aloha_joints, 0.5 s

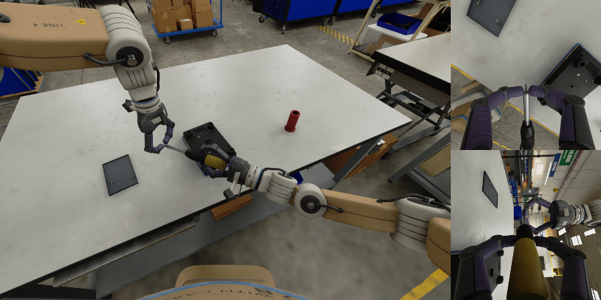R joints 43 25 -84 94 13 6 50, 421 75 156, 40 92 4, 6 -7 100, 23, tips 0 -21 129, 0 18 131. L joints 110 12 -117 75 -72 23 -49, 465 186 149, 0 0 -100, 93 -37 0, 6, tips 0 12 129, 0 -11 130. Torso joints 464. Base. Head 0 50. Camera 102 0 568, 64 0 -77, 0 -100 0
[1.920, 0.211, -2.039, 1.316, -1.261, 0.399, -0.861, 0.05, 0.000, 0.012, 0.129, 0.000, -0.011, 0.130, 0.749, 0.432, -1.468, 1.637, 0.235, 0.106, 0.876, 0.18, 0.000, -0.021, 0.129, 0.000, 0.018, 0.131, 0.464, 0.000, 0.000, 0.000, 0.001, 0.873]

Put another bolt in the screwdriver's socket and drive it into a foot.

[1.934, 0.228, -2.051, 1.302, -1.268, 0.416, -0.895, 0.09, 0.000, 0.013, 0.130, 0.000, -0.013, 0.130, 0.747, 0.443, -1.467, 1.648, 0.235, 0.107, 0.876, 0.06, 0.000, -0.002, 0.117, 0.000, -0.011, 0.111, 0.464, 0.000, 0.000, 0.000, 0.001, 0.873]
